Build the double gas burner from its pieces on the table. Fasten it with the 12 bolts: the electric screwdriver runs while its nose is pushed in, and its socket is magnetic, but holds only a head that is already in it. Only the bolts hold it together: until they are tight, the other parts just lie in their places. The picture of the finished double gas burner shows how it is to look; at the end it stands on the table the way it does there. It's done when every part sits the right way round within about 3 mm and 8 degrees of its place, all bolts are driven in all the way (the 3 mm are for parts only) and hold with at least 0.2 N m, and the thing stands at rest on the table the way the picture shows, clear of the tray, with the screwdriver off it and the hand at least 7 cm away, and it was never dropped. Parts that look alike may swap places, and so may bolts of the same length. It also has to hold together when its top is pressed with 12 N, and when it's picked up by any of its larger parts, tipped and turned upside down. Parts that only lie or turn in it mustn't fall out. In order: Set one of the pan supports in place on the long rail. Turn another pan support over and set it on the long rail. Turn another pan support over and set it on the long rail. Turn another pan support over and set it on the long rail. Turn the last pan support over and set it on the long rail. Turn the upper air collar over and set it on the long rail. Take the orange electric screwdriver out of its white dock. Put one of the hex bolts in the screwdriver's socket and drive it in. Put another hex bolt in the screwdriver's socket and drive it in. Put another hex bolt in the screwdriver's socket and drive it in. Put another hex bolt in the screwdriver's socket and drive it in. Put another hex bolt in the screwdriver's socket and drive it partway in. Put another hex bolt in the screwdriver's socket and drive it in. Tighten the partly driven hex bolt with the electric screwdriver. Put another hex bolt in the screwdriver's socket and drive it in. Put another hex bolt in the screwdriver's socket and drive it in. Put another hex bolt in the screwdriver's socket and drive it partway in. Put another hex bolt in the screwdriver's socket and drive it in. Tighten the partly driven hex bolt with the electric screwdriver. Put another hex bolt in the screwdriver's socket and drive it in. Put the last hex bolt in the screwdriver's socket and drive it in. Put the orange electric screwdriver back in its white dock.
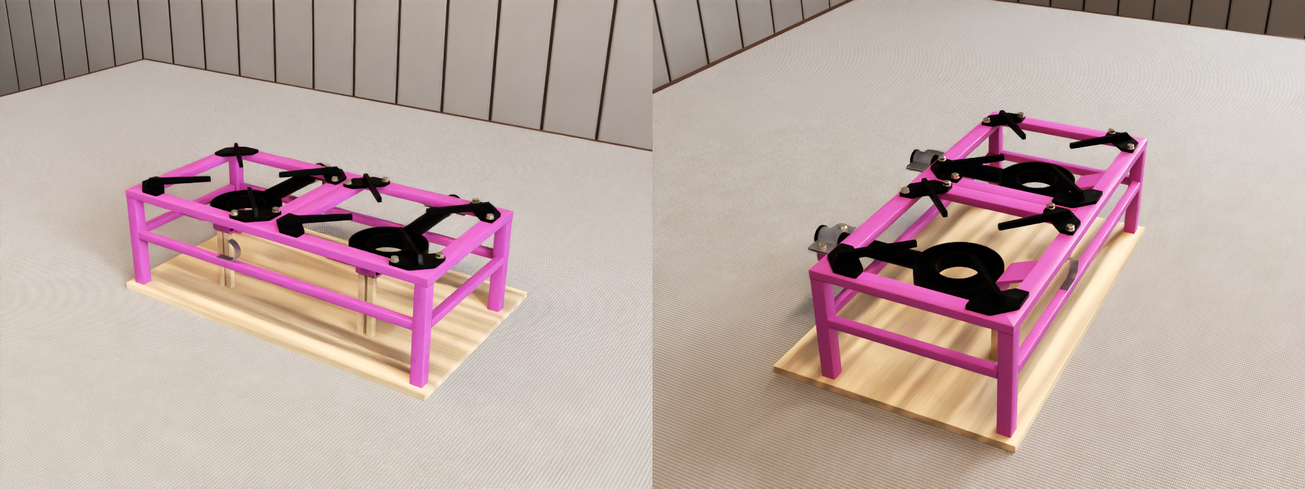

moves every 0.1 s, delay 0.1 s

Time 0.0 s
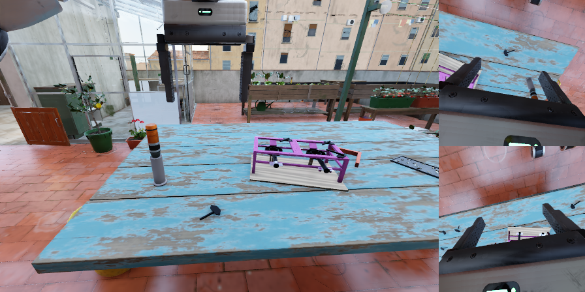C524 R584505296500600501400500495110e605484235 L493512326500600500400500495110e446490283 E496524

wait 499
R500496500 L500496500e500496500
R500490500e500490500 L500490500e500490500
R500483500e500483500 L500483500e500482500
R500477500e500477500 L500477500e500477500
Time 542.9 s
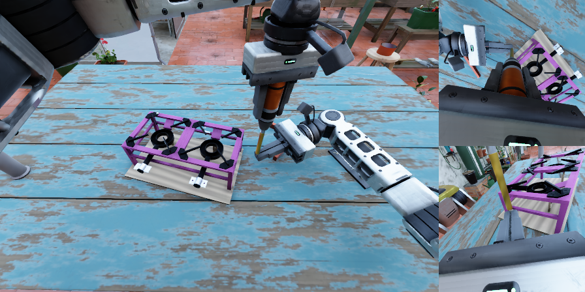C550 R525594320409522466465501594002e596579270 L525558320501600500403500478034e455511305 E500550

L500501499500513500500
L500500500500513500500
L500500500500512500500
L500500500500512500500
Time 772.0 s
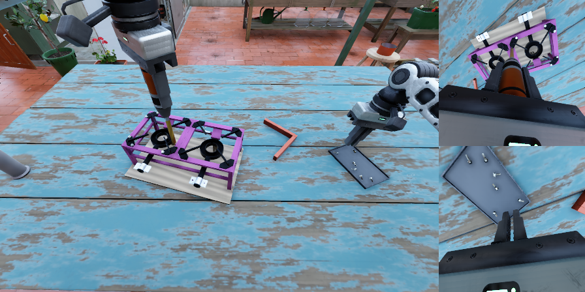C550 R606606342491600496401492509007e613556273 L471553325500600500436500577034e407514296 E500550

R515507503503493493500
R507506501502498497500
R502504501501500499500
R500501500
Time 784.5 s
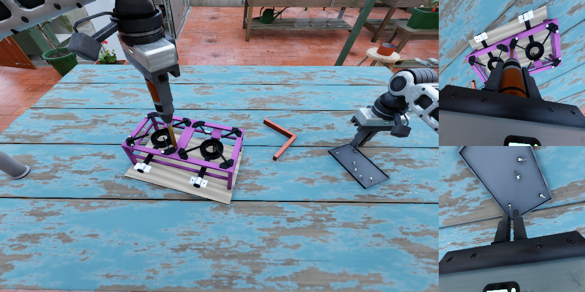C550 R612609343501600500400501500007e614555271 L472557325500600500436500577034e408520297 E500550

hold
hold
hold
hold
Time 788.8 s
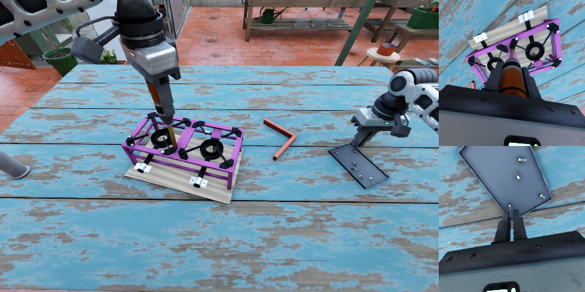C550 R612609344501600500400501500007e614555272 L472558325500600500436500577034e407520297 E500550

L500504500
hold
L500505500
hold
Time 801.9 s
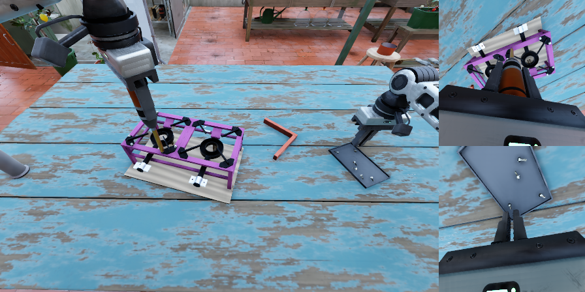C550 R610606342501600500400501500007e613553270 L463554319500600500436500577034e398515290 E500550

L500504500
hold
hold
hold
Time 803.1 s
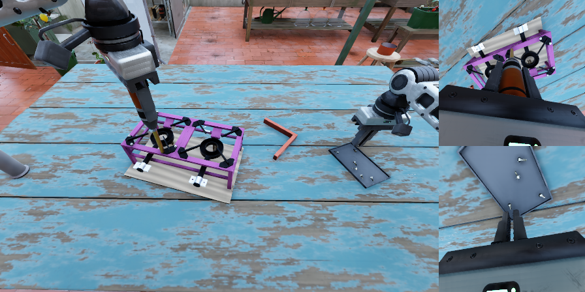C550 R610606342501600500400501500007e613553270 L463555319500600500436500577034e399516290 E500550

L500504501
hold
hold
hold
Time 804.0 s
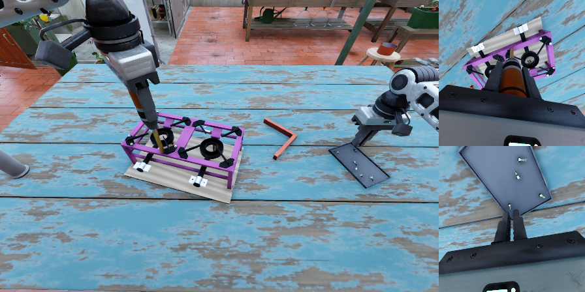C550 R610606342501600500400501500007e613553270 L463555319500600500436500577034e399516290 E500550

hold
hold
hold
hold
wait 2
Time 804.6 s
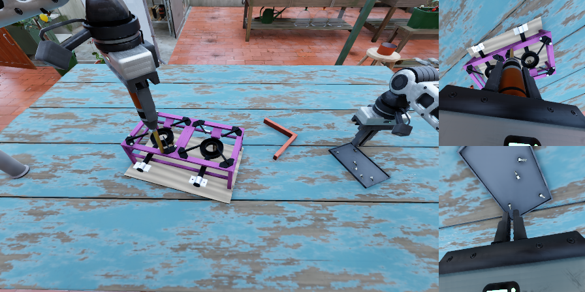C550 R610606342501600500400501500007e613553270 L463555319500600500436500577034e399516290 E500550

hold
hold
hold
hold
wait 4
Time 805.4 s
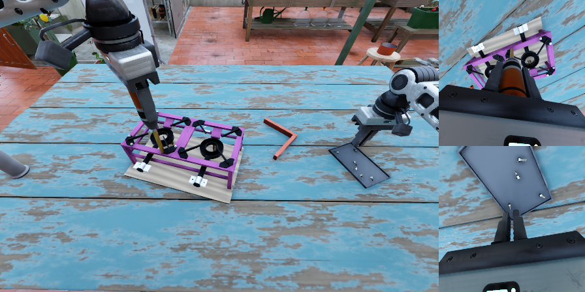C550 R610606342501600500400501500007e613553270 L463555319500600500436500577034e399516290 E500550

hold
hold
hold
hold
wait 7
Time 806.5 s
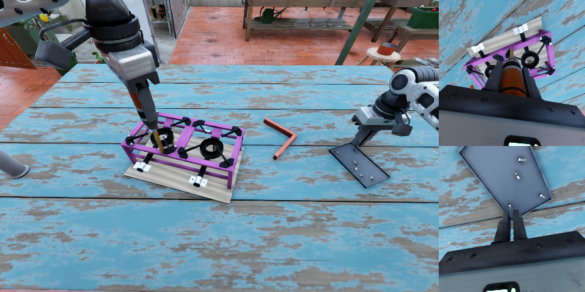C550 R610606342501600500400501500007e613553270 L463555319500600500436500577034e399516290 E500550

hold
hold
hold
hold
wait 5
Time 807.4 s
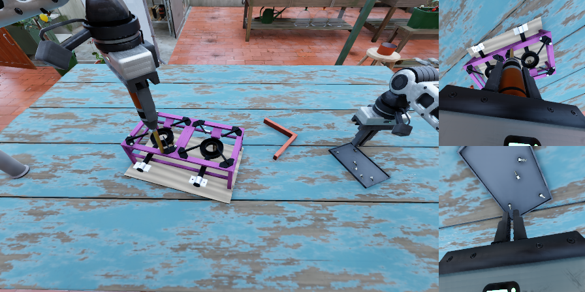C550 R610606342501600500400501500007e613553270 L463555319500600500436500577034e399516290 E500550

hold
hold
hold
hold
hold
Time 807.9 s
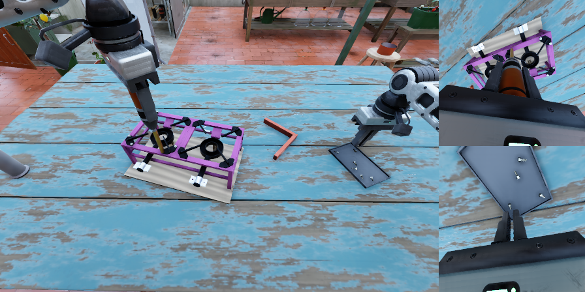C550 R610606342501600500400501500007e613553270 L463555319500600500436500577034e399516290 E500550

hold
hold
hold
hold
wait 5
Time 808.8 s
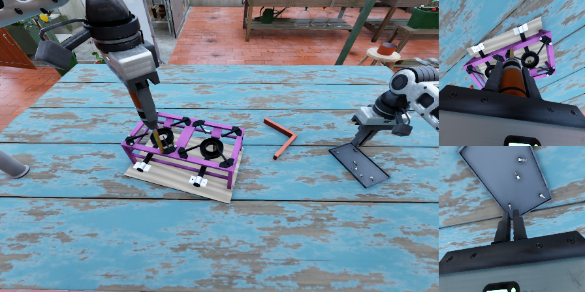C550 R610606342501600500400501500007e613553270 L463555319500600500436500577034e399516290 E500550

hold
hold
hold
hold
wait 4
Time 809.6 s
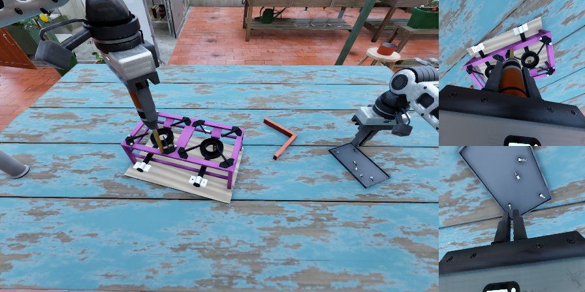C550 R610606342501600500400501500007e613553270 L463555319500600500436500577034e399516290 E500550

hold
hold
hold
hold
hold
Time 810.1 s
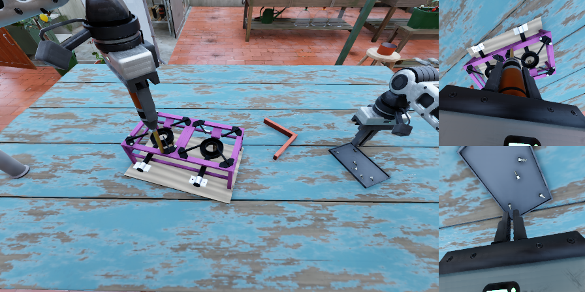C550 R610606342501600500400501500007e613553270 L463555319500600500436500577034e399516290 E500550

hold
hold
hold
hold
hold
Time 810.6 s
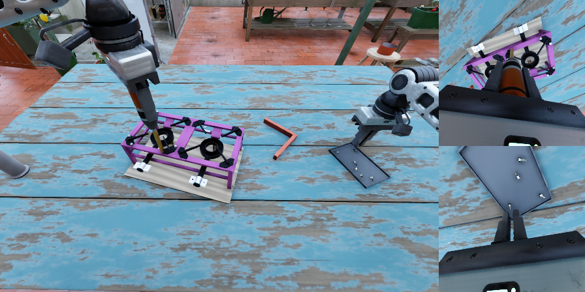C550 R610606342501600500400501500007e613553270 L463555319500600500436500577034e399516290 E500550

hold
hold
hold
hold
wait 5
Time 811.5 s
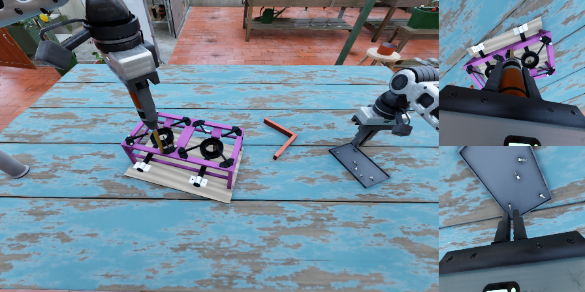C550 R610606342501600500400501500007e613553270 L463555319500600500436500577034e399516290 E500550

hold
hold
hold
hold
hold
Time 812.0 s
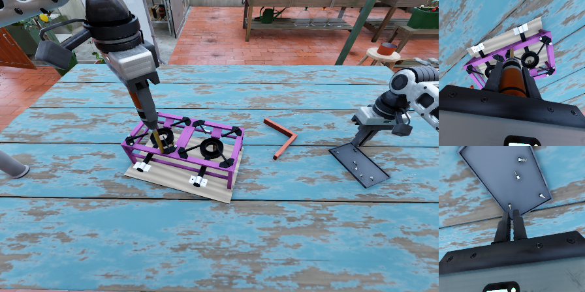C550 R610606342501600500400501500007e613553270 L463555319500600500436500577034e399516290 E500550

hold
hold
hold
hold
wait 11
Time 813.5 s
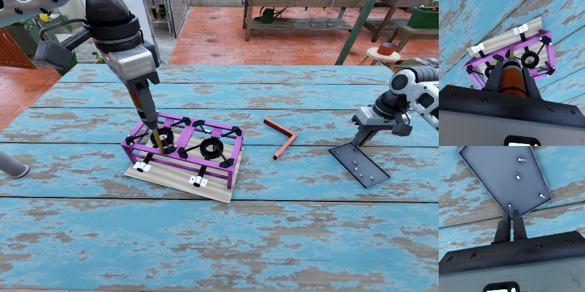C550 R610606342501600500400501500007e613553270 L463555319500600500436500577034e399516290 E500550

hold
hold
hold
hold
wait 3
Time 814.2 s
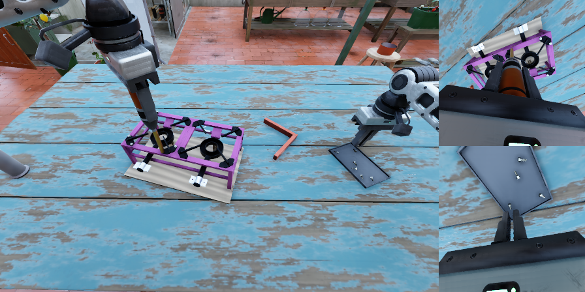C550 R610606342501600500400501500007e613553270 L463555319500600500436500577034e399516290 E500550

hold
hold
hold
hold
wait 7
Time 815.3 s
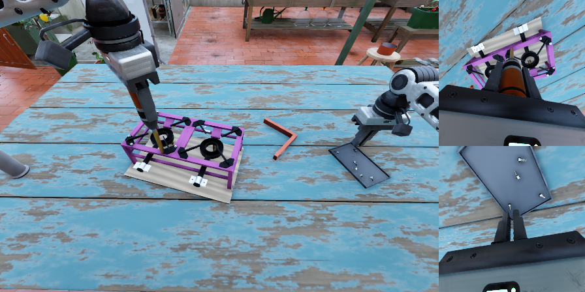C550 R610606342501600500400501500007e613553270 L463555319500600500436500577034e399516290 E500550

hold
hold
hold
hold
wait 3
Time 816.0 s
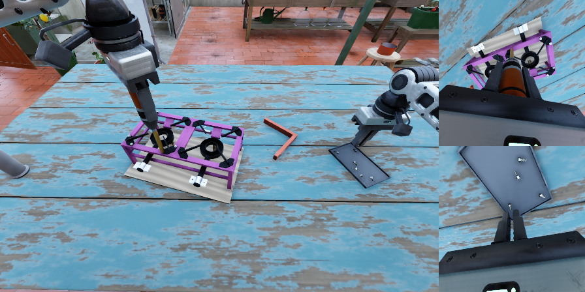C550 R610606342501600500400501500007e613553270 L463555319500600500436500577034e399516290 E500550

hold
hold
hold
hold
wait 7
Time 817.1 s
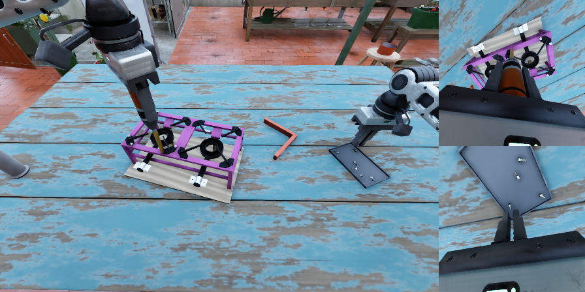C550 R610606342501600500400501500007e613553270 L463555319500600500436500577034e399516290 E500550

hold
hold
hold
hold
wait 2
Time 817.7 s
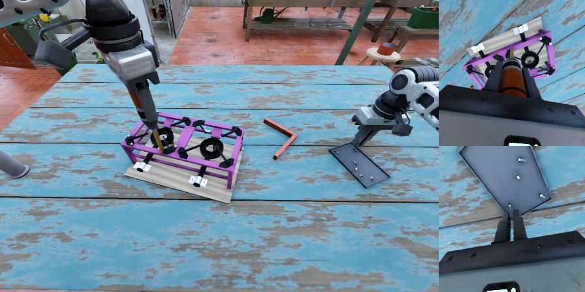C550 R610606342501600500400501500007e613553270 L463555319500600500436500577034e399516290 E500550

hold
hold
hold
hold
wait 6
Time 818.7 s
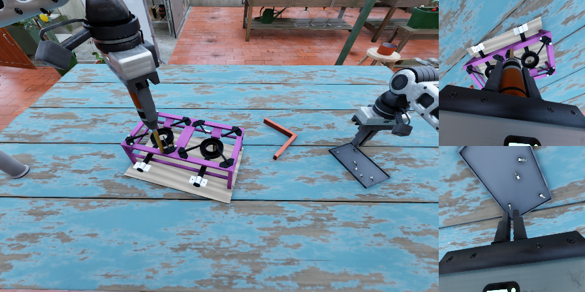C550 R610606342501600500400501500007e613553270 L463555319500600500436500577034e399516290 E500550

hold
hold
hold
hold
hold
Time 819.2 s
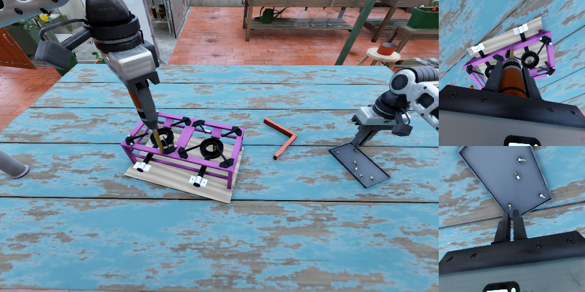C550 R610606342501600500400501500007e613553270 L463555319500600500436500577034e399516290 E500550

hold
hold
hold
hold
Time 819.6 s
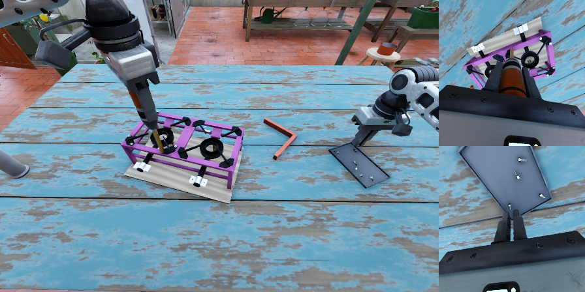C550 R610606342501600500400501500007e613553270 L463555319500600500436500577034e399516290 E500550

hold
hold
hold
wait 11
R500501500500500499504
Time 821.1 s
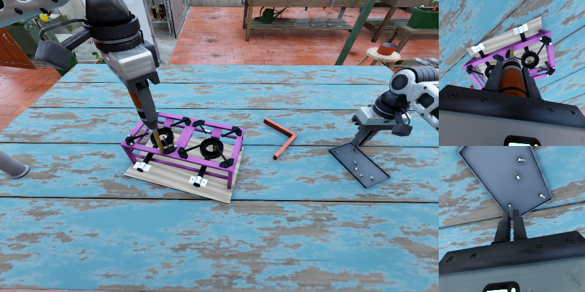C550 R610606342501600500400501500007e613553270 L463555319500600500436500577034e399516290 E500550

R500503499500500496500 L500501500
R501505498500500493500 L500498500
R501508497500500490500 L500494500
R501509496500500490500 L500490501
